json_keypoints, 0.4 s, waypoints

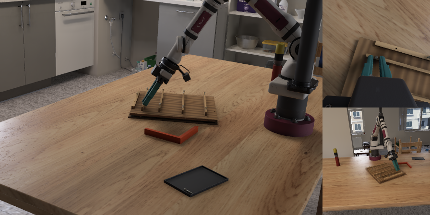R 474 198 49, 40 28 -87, 59 -80 1, 13. Camera -309 1556 567, 44 -84 -32, -87 -49 6
{"arm": {"points": [426.3, 163.6, 153.3, 464.3, 210.8, 48.5, 483.9, 184.3, 48.8]}}

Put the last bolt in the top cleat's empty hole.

{"arm": {"points": [423.5, 161.8, 162.4, 461.6, 209.5, 57.9, 480.8, 183.4, 58.0]}}
